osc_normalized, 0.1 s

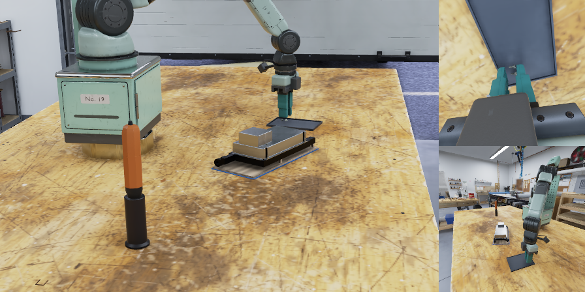R 430 331 30, 0 1 -100, -35 -94 -1, 16. Camera 637 -1728 570, -19 94 -30, 98 19 -2

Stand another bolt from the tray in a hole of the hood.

[0.000, 0.000, 0.000, 0.000, 0.000, 0.000, 0.65]
